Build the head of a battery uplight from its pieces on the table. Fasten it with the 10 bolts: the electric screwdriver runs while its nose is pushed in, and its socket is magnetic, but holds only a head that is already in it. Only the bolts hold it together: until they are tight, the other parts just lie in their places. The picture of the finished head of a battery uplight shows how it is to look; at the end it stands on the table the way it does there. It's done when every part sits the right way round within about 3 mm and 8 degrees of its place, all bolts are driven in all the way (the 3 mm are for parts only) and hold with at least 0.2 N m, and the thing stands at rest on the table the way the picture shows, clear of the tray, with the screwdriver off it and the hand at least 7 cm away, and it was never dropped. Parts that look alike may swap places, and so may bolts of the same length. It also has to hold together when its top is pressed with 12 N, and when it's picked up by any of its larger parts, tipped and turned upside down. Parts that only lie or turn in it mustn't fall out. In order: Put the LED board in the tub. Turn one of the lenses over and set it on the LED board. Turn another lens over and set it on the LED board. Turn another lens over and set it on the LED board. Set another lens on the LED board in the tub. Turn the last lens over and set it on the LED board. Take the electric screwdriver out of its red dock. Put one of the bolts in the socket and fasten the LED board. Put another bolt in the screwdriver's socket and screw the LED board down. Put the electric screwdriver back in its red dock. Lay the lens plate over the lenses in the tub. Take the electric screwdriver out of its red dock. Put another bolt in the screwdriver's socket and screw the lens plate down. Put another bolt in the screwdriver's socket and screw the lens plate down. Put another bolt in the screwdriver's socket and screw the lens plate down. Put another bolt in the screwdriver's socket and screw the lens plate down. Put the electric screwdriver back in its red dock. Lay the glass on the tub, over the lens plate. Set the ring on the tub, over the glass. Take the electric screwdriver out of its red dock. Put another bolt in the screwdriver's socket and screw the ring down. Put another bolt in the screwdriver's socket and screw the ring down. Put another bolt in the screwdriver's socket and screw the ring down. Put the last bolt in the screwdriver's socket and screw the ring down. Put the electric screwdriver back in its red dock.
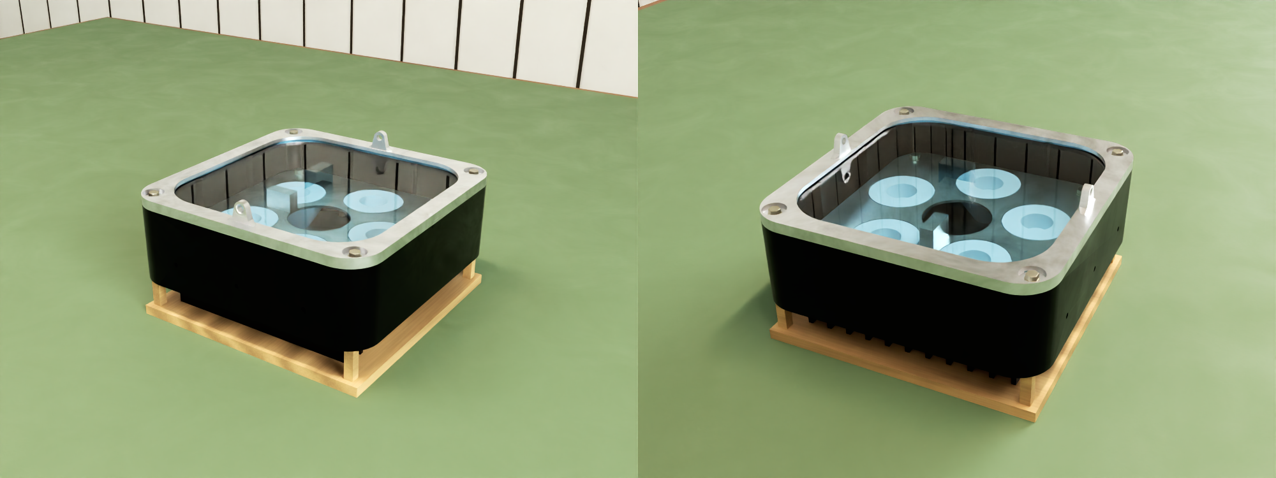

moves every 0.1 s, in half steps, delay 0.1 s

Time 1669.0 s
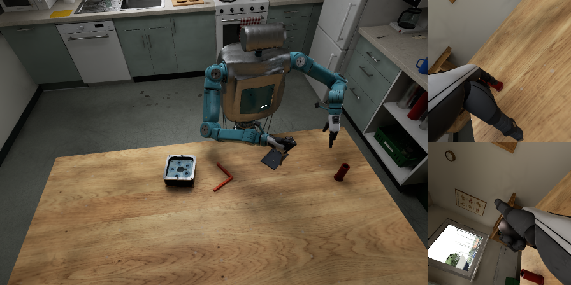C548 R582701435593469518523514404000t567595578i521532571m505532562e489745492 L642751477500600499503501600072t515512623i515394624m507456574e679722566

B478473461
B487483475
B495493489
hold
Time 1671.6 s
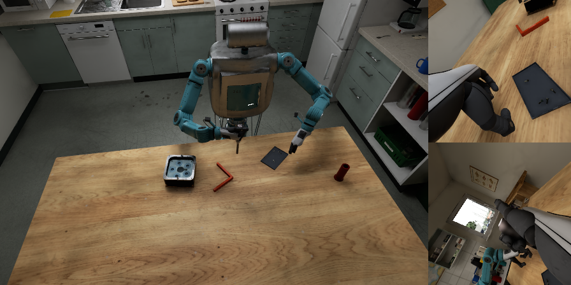C548 R532701462578470555561512421000t567595579i521531571m505532562e449743513 L599764468492600506559500581025t516482607i517428608m507456574e653731545

R461500540498468500500i500501494 L447530482505538505500t501490499i500505500
R475500525498480501500 L447530482507538504500t501493500i501505500
R489500512498490501500 L447532482507536504500
L450534485505534503500t500501500
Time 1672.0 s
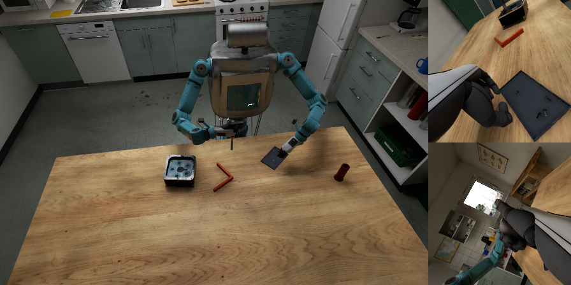C548 R525702470565470570575511434000t567595579i521531571m505532562e446742513 L587770465492599513579498561010t518471606i518436608m507456574e644734535

L461534490504526501500t500498498i501508497m500500498
L472534495502516500500t500491495i502513493m500500497
R500498500 L486526498502508500500t501488495i502512494m500500497
L495516503t500500501i499494503m499500502
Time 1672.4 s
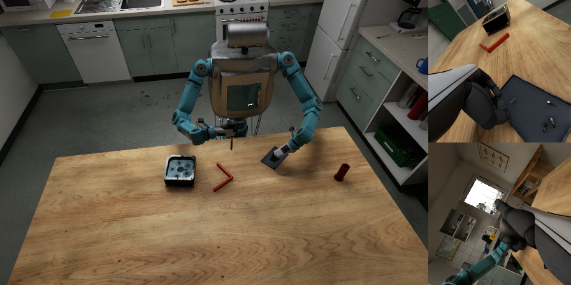C548 R524702470565470570575511435000t567595579i521531571m505532562e446742513 L579778463493598518589498546000t518465603i520447603m507456572e636736527

L500506502m499500502
Lt499505504
L502500500t500502502m500500501
hold
